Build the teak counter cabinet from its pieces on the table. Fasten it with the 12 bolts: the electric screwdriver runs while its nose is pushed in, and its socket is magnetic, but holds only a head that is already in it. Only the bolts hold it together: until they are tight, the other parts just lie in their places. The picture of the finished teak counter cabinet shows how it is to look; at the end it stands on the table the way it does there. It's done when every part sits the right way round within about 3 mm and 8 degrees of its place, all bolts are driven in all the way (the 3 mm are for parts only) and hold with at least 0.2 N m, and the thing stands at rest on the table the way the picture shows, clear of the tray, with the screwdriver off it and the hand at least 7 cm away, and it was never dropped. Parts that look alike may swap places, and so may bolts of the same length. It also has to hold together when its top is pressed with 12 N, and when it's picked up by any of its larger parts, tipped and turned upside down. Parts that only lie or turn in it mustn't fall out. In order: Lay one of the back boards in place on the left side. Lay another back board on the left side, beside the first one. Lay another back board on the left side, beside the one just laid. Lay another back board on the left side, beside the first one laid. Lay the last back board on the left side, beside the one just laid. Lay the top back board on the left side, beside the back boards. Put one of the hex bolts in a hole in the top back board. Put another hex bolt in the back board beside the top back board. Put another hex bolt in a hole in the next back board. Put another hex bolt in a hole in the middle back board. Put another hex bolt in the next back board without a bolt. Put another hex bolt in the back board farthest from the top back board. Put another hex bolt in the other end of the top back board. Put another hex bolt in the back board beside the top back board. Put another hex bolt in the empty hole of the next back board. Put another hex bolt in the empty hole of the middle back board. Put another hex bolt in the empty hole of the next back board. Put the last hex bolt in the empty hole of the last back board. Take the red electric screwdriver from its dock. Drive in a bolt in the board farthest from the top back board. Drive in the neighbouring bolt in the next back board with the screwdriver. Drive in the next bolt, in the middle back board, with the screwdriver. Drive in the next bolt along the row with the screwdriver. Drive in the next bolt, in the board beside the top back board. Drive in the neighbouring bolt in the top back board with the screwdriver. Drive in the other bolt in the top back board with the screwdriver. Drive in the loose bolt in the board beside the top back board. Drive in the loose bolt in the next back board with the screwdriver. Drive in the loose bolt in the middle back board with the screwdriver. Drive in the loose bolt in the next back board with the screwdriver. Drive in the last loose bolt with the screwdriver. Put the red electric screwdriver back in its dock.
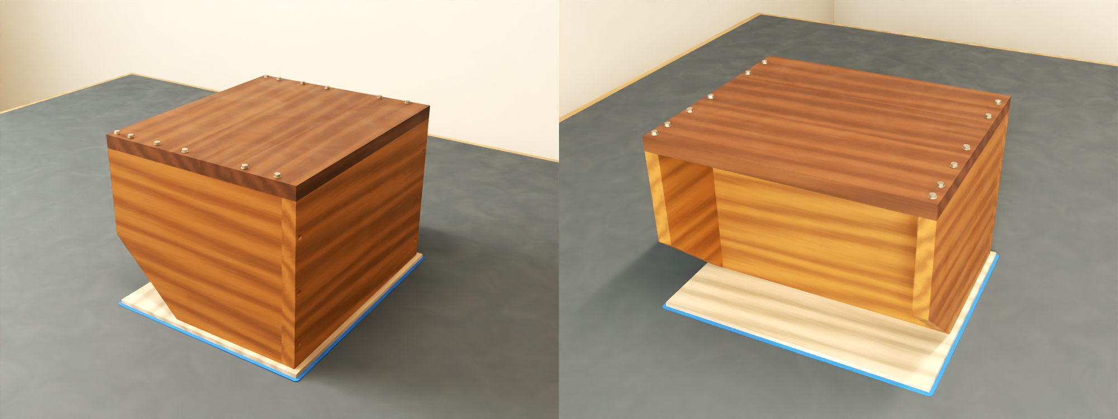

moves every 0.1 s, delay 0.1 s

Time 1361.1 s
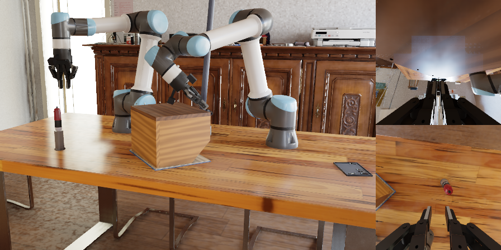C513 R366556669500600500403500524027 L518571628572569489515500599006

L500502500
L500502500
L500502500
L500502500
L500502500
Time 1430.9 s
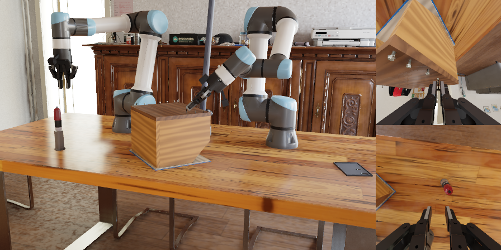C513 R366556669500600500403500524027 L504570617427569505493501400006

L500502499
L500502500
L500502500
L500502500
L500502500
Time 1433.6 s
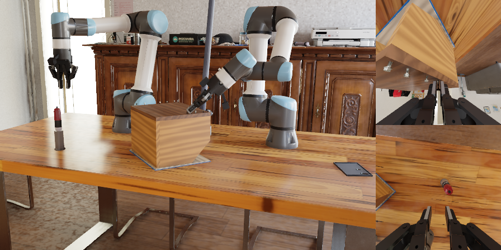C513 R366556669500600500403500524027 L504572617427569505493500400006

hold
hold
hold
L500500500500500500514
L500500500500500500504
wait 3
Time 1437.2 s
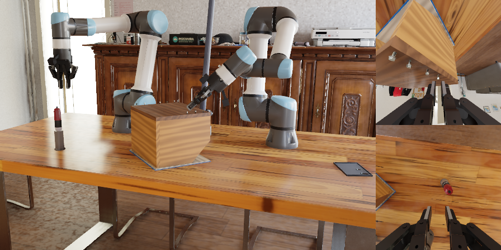C513 R366556669500600500403500524027 L504568617427568505493500400010

L522474497499498493500
L536483496499498489500
L546496493499498487500
L551506491499498485500
L552513492499499484500
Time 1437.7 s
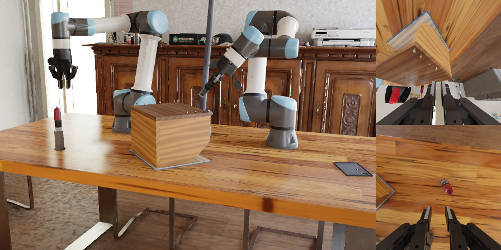C513 R366556669500600500403500524027 L518557614437578501496499400010

L552514493499499484500
L551515493500499485500
L551516493500499485500
L551517493500499485500
L553517494499499484500
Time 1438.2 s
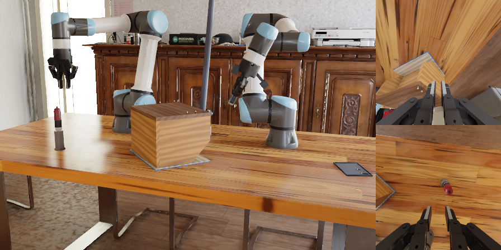C513 R366556669500600500403500524027 L546564611459591499498498400010

L552517494500499484500
L551516493500498485500
L550516493500499486500
L551516494500499485500
L551517494500499485500
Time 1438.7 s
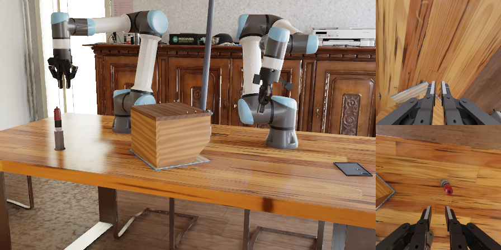C513 R366556669500600500403500524027 L574572607483599498500498400010

L551517494500499485500
L551516495500499485500
L550514496500499485500
L551515495500499485500
L550516493500499485500
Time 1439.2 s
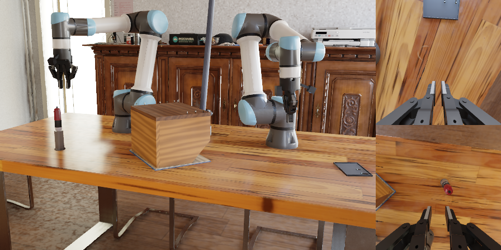C513 R366556669500600500403500524027 L601581604509600498501498400010

L551516493500499485500
L552515492500499485500
L552515492500499485500
L550515493500499486500
L549517495500499486500
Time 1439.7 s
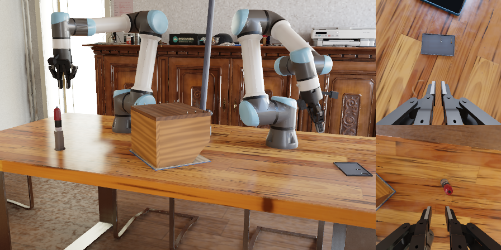C513 R366556669500600500403500524027 L629588600533594499503498400010

L551519496500498485500
L548521497501498485500
L545525498501499486500
L540532499501499488500
L532537500501499491500
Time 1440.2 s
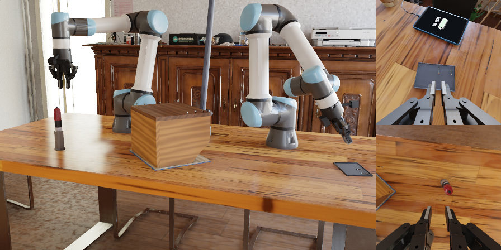C513 R366556669500600500403500524027 L655599598554584502505499400010

L519539499501499494500
L508536499
L502529500
L500519501
L500510501
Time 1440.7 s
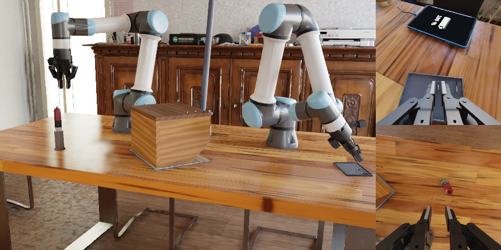C513 R366556669500600500403500524027 L664617598561579505507500400010

hold
hold
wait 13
L500501500
L500505500
L500507500
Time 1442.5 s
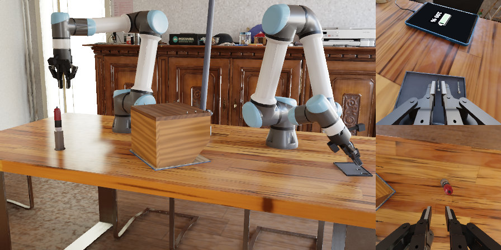C513 R366556669500600500403500524027 L664620598561579504507500400010

L500507500
L500506500
L500504500
L500503500
L500502500
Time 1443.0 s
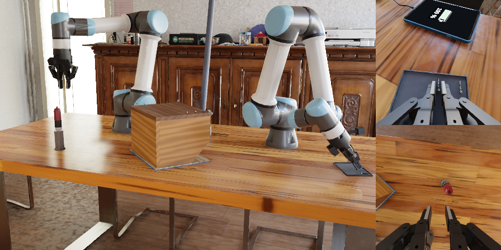C513 R366556669500600500403500524027 L664623598561579504507500400010

L500502500
L500502500
hold
hold
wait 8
L500501500500500500495
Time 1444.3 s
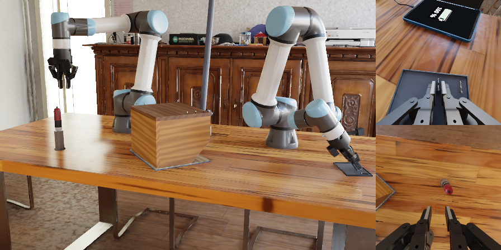C513 R366556669500600500403500524027 L664624598562579504507500400010

L500501500500500500495
L500501500500500500494
hold
hold
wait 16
L500497500
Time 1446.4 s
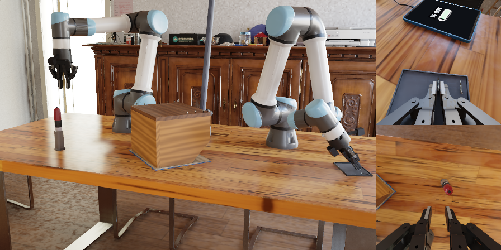C513 R366556669500600500403500524027 L664624598562579504507500400006

L500488500
L499476500
L496463500499500501500
L488459501499501503500
L476460501498501506500
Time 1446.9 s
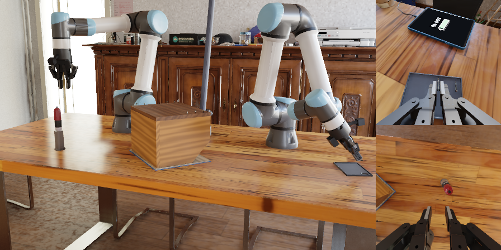C513 R366556669500600500403500524027 L663611598561579503506499400006

L465468501498500509500
L457472500499500511500
L451476500499501513500
L449480501498501513500
L448483502498500514500
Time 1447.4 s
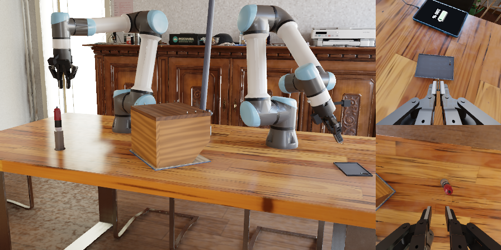C513 R366556669500600500403500524027 L641595598547588499505496400006

L446483502499500514500
L445484502500500514500
L445484501499500514500
L446485501499500514500
L448485501499500514500
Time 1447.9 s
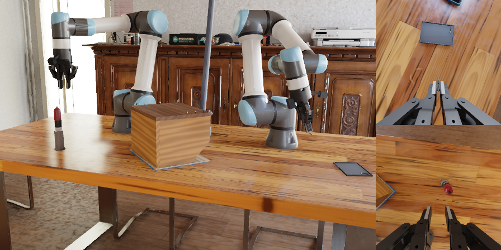C513 R366556669500600500403500524027 L612586600526597496506494400006

L449485501500500514500
L449485501499500514500
L447485502499501514500
L446484503499501514500
L447484503500500514500
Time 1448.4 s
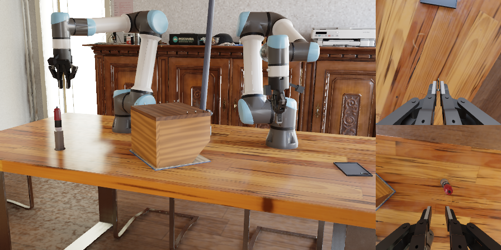C513 R366556669500600500403500524027 L584578601503600494506494400006

L447484503500500514500
L449484501500500514500
L448483501500500514500
L447483502499500514500
L448484503499501514500
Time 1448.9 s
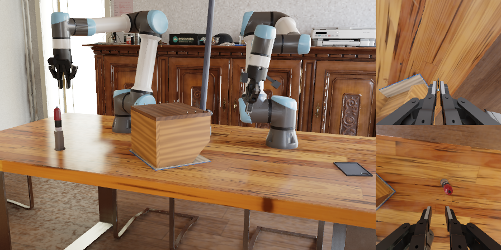C513 R366556669500600500403500524027 L556569603480598493508495400006

L447484503500501515500
L447484502500500515500
L447485502500500514500
L448486504500501514500
L447486505499501515500
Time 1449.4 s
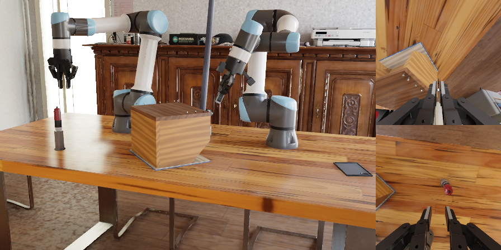C513 R366556669500600500403500524027 L525559605455589493508496400006

L446485504499501515500
L446487504500501515500
L446490503501501515500
L447498503501501515500
L453512502500501513500
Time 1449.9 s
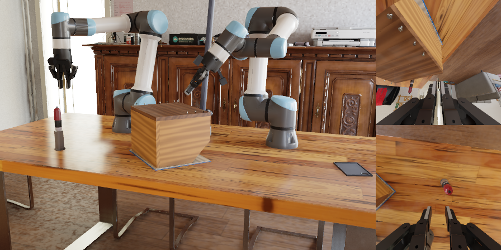C513 R366556669500600500403500524027 L496553608434575494507499400006

L465524501500500510500
L482532500501500506500
L494532499
L499526499
L500517500
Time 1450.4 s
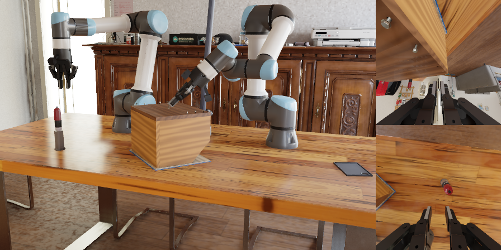C513 R366556669500600500403500524027 L487566608428569495507500400006

hold
hold
hold
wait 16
L501502500
L502504501
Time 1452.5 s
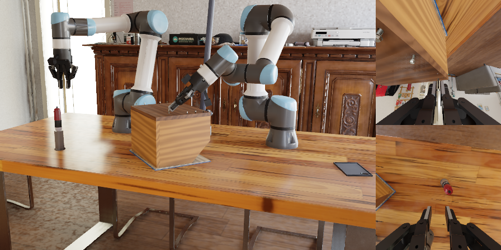C513 R366556669500600500403500524027 L487569608428569495507500400006

L503504501
L502503501
L501503500
L500502500
L500501500
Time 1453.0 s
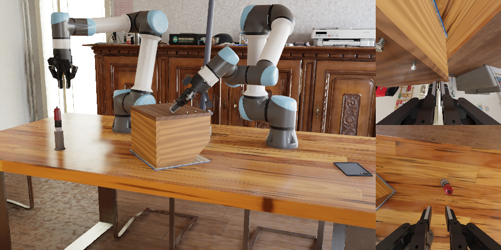C513 R366556669500600500403500524027 L488571609428569495507500400006

L500501501
L500502500
L500502500
L500502500
L500503500
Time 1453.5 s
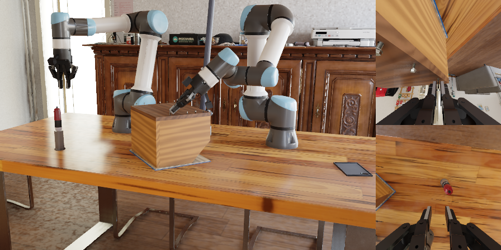C513 R366556669500600500403500524027 L488571609428569495507500400006

L500503499
hold
L500500500
hold
hold
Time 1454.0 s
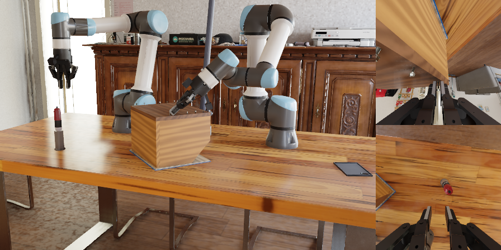C513 R366556669500600500403500524027 L488573609428569495507500400006

hold
hold
hold
L500500500500501500515
L500500500500501500504
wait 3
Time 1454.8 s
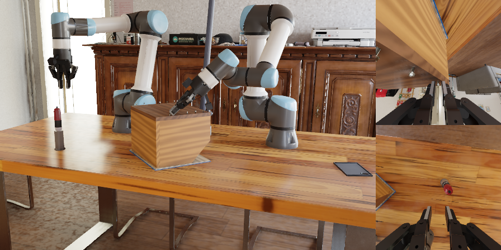C513 R366556669500600500403500524027 L488573609428569496506500400010

hold
hold
hold
hold
hold
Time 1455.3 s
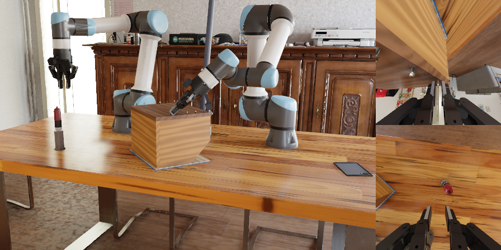C513 R366556669500600500403500524027 L488573609428569496506500400010

hold
hold
hold
hold
hold
